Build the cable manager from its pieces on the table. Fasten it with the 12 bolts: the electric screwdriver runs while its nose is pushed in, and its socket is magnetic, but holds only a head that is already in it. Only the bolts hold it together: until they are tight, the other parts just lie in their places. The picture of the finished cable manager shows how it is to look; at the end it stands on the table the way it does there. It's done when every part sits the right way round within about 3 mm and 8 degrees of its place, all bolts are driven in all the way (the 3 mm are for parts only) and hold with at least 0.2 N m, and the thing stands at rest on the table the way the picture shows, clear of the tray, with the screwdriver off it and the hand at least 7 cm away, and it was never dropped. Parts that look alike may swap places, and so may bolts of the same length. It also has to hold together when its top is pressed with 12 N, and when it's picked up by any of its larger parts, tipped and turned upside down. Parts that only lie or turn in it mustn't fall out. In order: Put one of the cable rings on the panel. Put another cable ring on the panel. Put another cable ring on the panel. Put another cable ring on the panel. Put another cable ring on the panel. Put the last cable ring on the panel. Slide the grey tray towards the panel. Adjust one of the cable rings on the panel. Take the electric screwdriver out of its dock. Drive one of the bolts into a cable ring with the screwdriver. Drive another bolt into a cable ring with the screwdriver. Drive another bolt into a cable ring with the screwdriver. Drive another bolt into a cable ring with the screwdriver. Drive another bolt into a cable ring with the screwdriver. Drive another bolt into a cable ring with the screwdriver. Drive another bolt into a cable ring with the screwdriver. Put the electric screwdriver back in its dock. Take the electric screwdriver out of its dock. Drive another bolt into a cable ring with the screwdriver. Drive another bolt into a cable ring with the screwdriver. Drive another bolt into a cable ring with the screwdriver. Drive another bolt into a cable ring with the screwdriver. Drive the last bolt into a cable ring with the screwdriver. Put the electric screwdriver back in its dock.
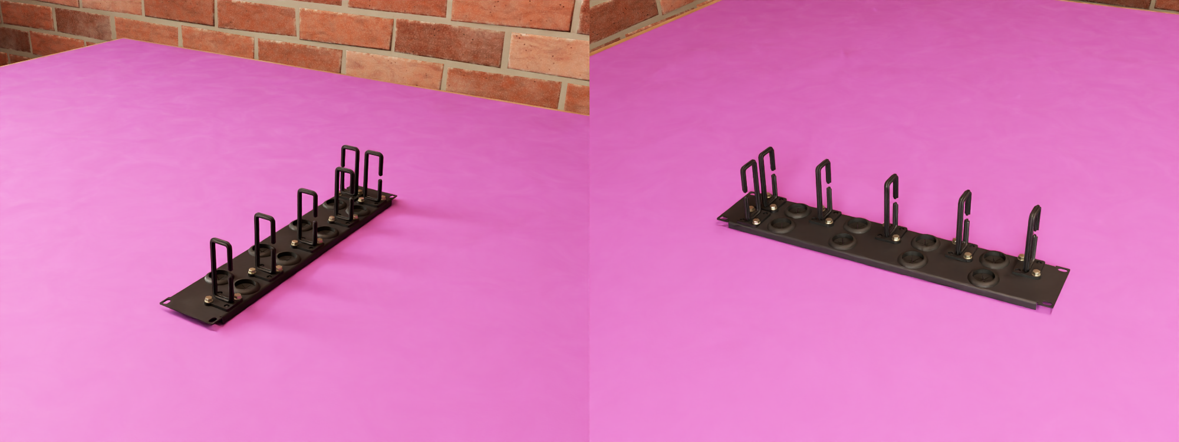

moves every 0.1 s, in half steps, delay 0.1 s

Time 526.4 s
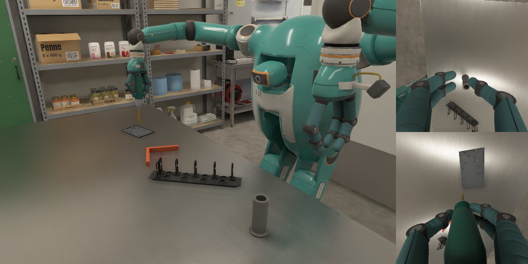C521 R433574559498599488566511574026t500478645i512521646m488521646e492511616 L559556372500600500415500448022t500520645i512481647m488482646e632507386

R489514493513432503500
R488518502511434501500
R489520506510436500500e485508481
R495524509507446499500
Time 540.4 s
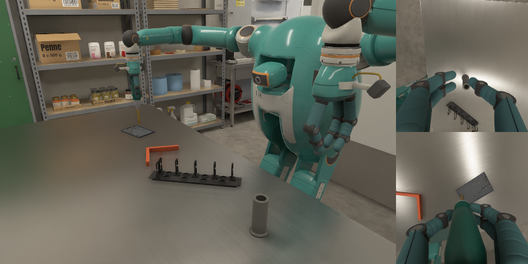C521 R430576563500600501464499593026t500478645i512521646m488521646e488516611 L559556372500600500415500448022t500520645i512481647m488482646e632507386

R492512491501448502500
R492518491502450499500
R492524494502456499500
R496528498500464500500
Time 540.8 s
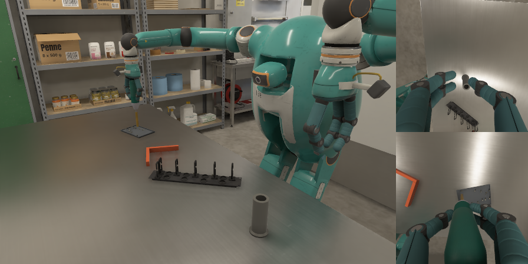C521 R428579561500600502432499573026t500478645i512521646m488521646e486518609 L559556372500600500415500448022t500520645i512481647m488482646e632507386

R501530504500476500500
R505526506500488500500
R505520506
R504512507
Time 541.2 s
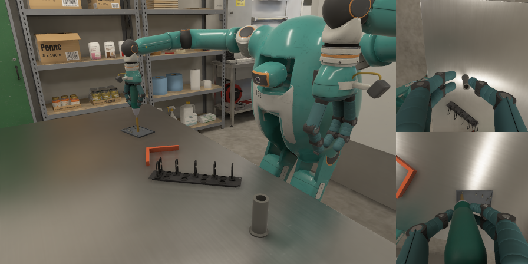C521 R429585562500600501421499562026t500478645i512521646m488521646e486521609 L559556372500600500415500448022t500520645i512481647m488482646e632507386

hold
R501500502
hold
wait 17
R499500496
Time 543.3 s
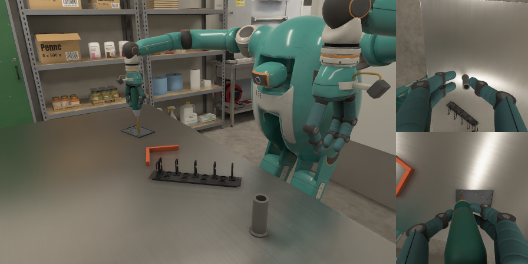C521 R429587563500600501422499562026t500478645i512521646m488521646e486521610 L559556372500600500415500448022t500520645i512481647m488482646e632507386

R495504491
R491506489
R491508489
R494508492
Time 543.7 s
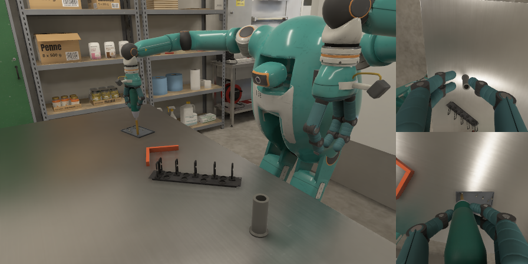C521 R427588561500600501422499562026t500478645i512521646m488521646e485523608 L559556372500600500415500448022t500520645i512481647m488482646e632507386

R499510496
R502506499
hold
R501498502
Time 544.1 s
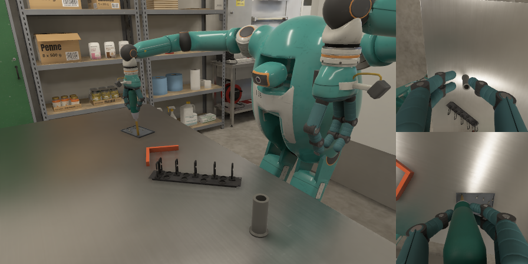C521 R427590561500600502422499562026t500478645i512521646m488521646e485523607 L559556372500600500415500448022t500520645i512481647m488482646e632507386

R503494503498502501500
R505498506498514501500
R506500508500532500500
R504502505500554500500
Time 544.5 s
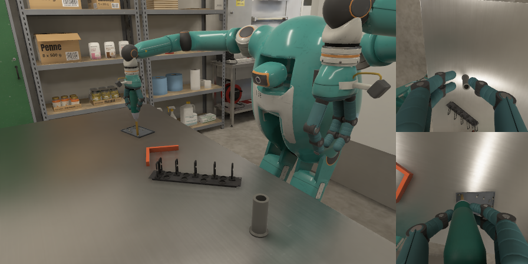C521 R428590562500600501429499571026t500478645i512521646m488521646e486523608 L559556372500600500415500448022t500520645i512481647m488482646e632507386

R500502500500570500500
R502502499500578500500
R502502499500582500500
R500502500500584500500
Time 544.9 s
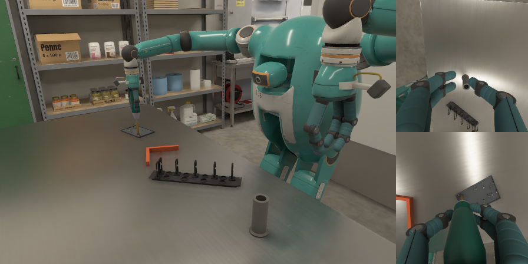C521 R428590561500600501470499595026t500478645i512521645m488521646e486523608 L559556372500600500415500448022t500520645i512481647m488482646e632507386

R500502500500580500500
R503502500502558499500
R504502502502536499500
R507502502500524500500
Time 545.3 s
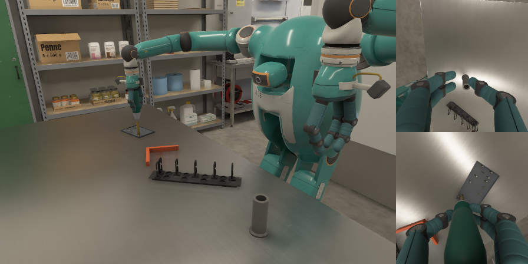C521 R428590562501600502519498598026t500478645i512521645m488521646e485524608 L559556372500600500415500448022t500520645i512481647m488482646e632507386

R507500502500520500500
R508500504500514500500
R509500505
R508500504500502500500
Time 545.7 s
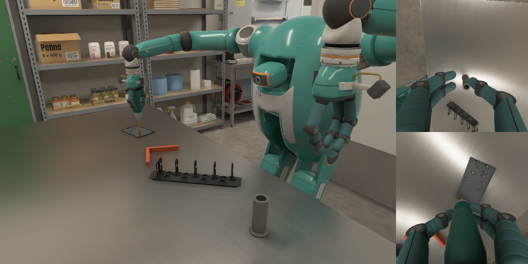C521 R430590562501600501532499595026t500478645i512521645m488521646e487523610 L559556372500600500415500448022t500520645i512481647m488482646e632507386

hold
hold
hold
Re500516500
hold
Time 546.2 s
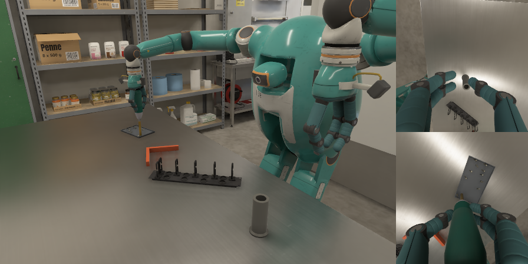C521 R431590562501600501532499595026t500478645i512521645m488521646e487524610 L559556372500600500415500448022t500520645i512481647m488482646e632507386

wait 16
Ri500481493
hold
hold
hold
hold
hold
hold
hold
hold
hold
hold
R500500500500492500500
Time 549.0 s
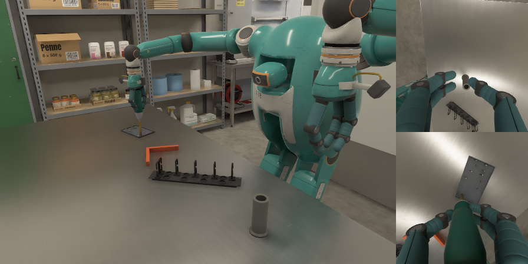C521 R431590562501600501532499595026t500478645i512521645m488521646e487525610 L559556372500600500415500448022t500520645i512481647m488482646e632507386

R500500500500482500500
R500500500500466500500
R501500502500452500500
R503500500500446500500
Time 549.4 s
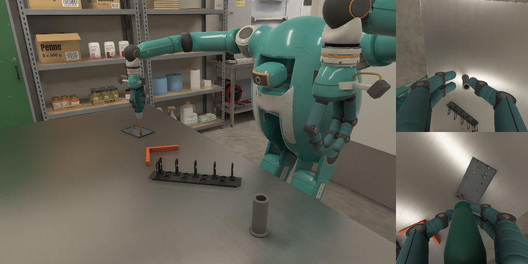C521 R431590562501600501519499598026t500478645i512521646m488521646e487525610 L559556372500600500415500448022t500520645i512481647m488482646e632507386

R504500499500450500500
R509500498500464500500
R512500495500480500500
R513500494500490500500
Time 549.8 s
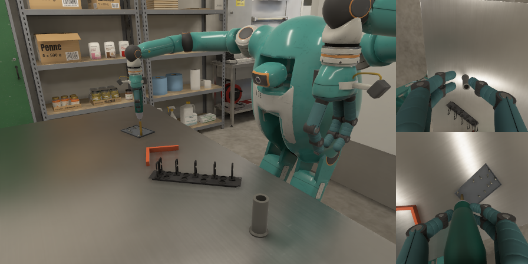C521 R432590562500600502484499599026t500478645i512521645m488521646e487524611 L559556372500600500415500448022t500520645i512481647m488482646e632507386

R511500494500494500500
R505500496500488500500
R499500498500482500500
R497498500499478498500
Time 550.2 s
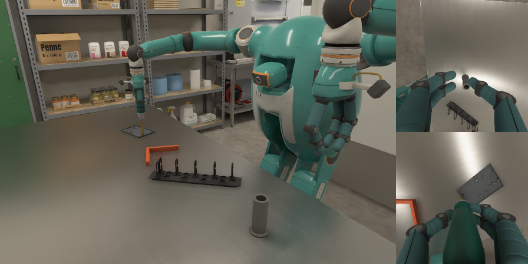C521 R434590561500600502476498597026t500478645i512521645m488521646e488524612 L559556372500600500415500448022t500520645i512481647m488482646e632507386

R497494500499478498500
R497486500500484500500
R500474503
R499466508500504500500
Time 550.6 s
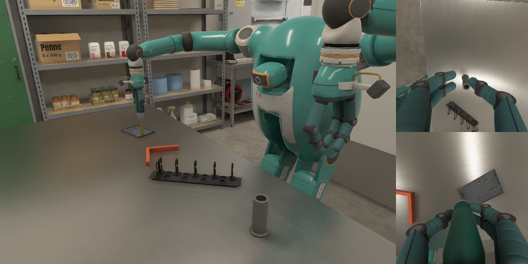C521 R433589561500600501462499593026t500478645i512521646m488521646e488524612 L559556372500600500415500448022t500520645i512481647m488482646e632507386

R500464516497516500500
R502470522494532499500m500480493
R502476527493544501500
R501482530491554502500
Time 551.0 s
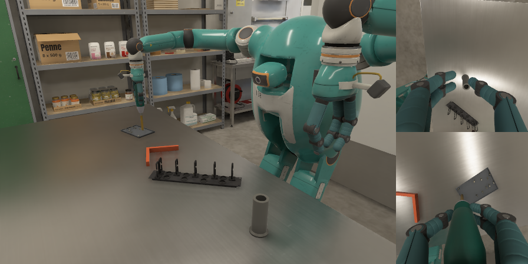C521 R433582565500600499477501597026t500478645i512521646m488522646e490519615 L559556372500600500415500448022t500520645i512481647m488482646e632507386

R500488531491560502500
R498490533490564500500
R499490530489564499500
R499490527487564497500
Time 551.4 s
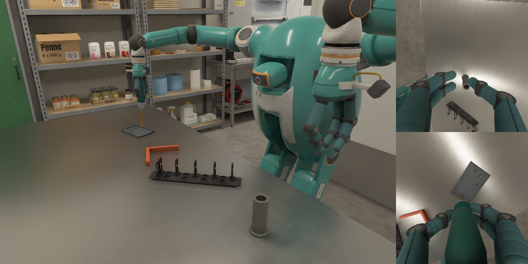C521 R433580571497600492522508597026t500478645i512521646m488522646e495514621 L559556372500600500415500448022t500520645i512481647m488482646e632507386

R500492526489562496500
R499492524489562496500
R499494521486562496500
R499496521485560494500
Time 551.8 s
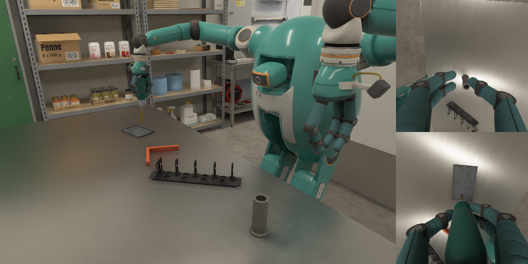C521 R433578576495599486559514579026t500478645i512521646m488522646e499511624 L559556372500600500415500448022t500520645i512481647m488482646e632507386

R501496520486560493500
R501496520485560491500
R502498519484562490500
R502500519481562490500
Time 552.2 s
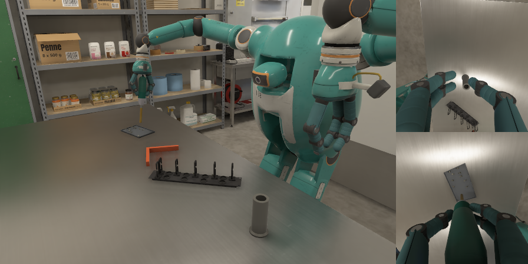C521 R433578580492597478589517543026t500478645i512521646m488522646e503506626 L559556372500600500415500448022t500520645i512481647m488482646e632507386

R503502516480560488500
R503502516480560485500
R503502513480560485500
R506504513479560484500
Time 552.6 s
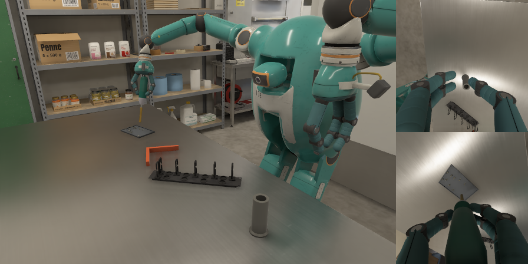C521 R433579584489594469599511497026t500478645i512521646m488522646e506502628 L559556372500600500415500448022t500520645i512481647m488482646e632507386

R509506511476558483500
R509506511475558482500
R509508511475556479500
R509512511474554478500
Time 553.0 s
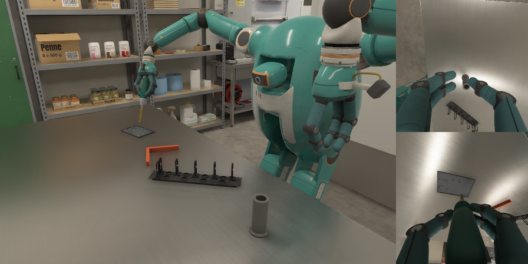C521 R434580586484590459588494454026t500478645i512521646m488522646e509498629 L559556372500600500415500448022t500520645i512481647m488482646e632507386

R509514511471554477500
R510516510470552476500
R513518510468550474500
R515522511466546474500
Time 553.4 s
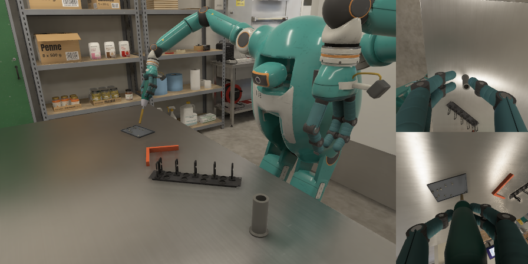C521 R436583588481583447561468427026t500478645i512521646m488521646e511496629 L559556372500600500415500448022t500520645i512481647m488482646e632507386

R514526514463544474500
R516532516461542472500
R519534520459540472500
R520540528456538472500
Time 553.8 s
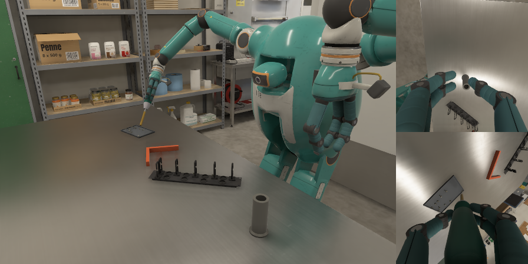C521 R439589591476571434526439425026t500478645i512521646m488521646e510499630 L559556372500600500415500448022t500520645i512481647m488482646e632507386

R522544533454532473500
R521548538457526479500
R519548539462520482500
R517546530470514486500
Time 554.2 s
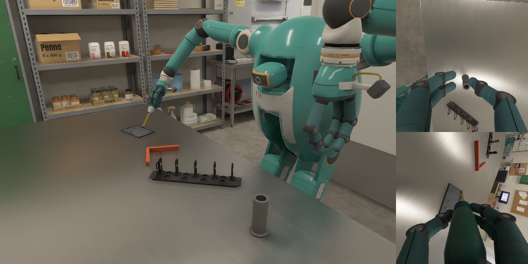C521 R444600598470550419493414450026t500478645i512521646m488521646e508516633 L559556372500600500415500448022t500520645i512481647m488482646e632507386

R512538518481508492500
R506526508490504498500
R503514500
R502506499
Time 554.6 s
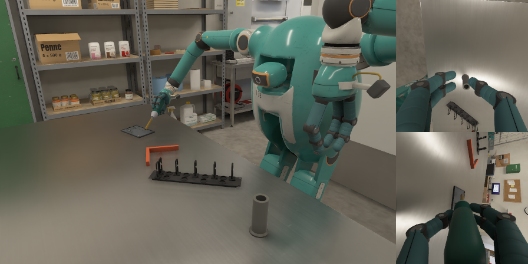C521 R446607602468541415486409462026t500478645i512521646m488521646e508525633 L559556372500600500415500448022t500520645i512481647m488482646e632507386

hold
hold
hold
hold
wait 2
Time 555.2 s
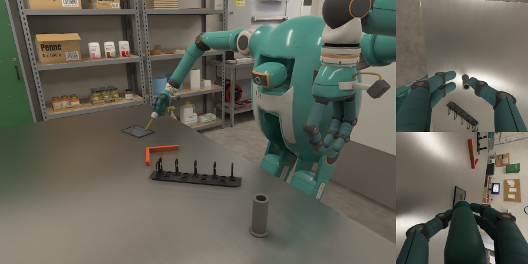C521 R446608602468541415486409462026t500478645i512521646m488521646e508526633 L559556372500600500415500448022t500520645i512481647m488482646e632507386

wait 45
R500494500
R500488500
R499480496504496507500
R498474494510490515500
R496472493519484526500
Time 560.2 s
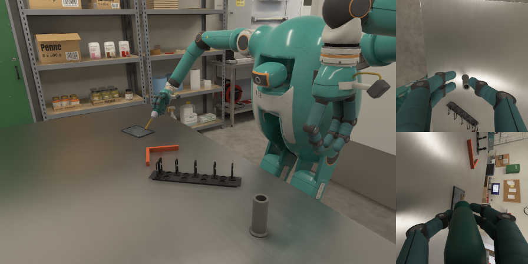C521 R446606601468541415488409461026t500478645i512521646m488521646e508523633 L559556372500600500415500448022t500520645i512481647m488482646e632507386

R495470491524478535500
R493470488527474542500
R491472486531470547500
R491472486532468549500
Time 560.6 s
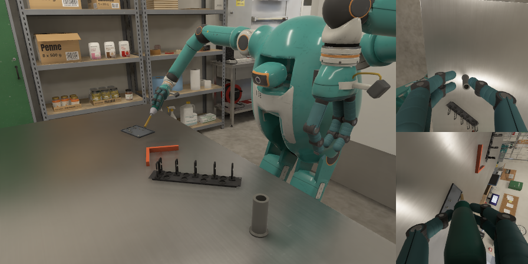C521 R444599599470548418522420445026t500478645i512521646m488521646e509513633 L559556372500600500415500448022t500520645i512481647m488482646e632507386

R493470485531466547500
R494470484531466544500
R492470481531464544500
R492472481531462544500
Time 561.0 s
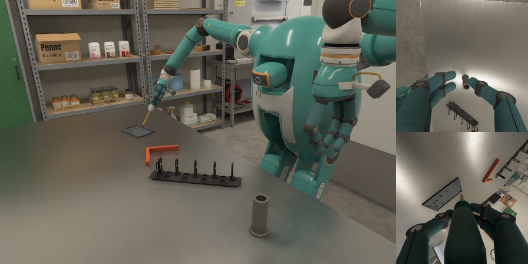C521 R443594596471556422556444439026t500478645i512521646m488521646e510506632 L559556372500600500415500448022t500520645i512481647m488482646e632507386

R493474482530462543500
R495476481529460541500
R493476479529458541500
R493476479530458540500
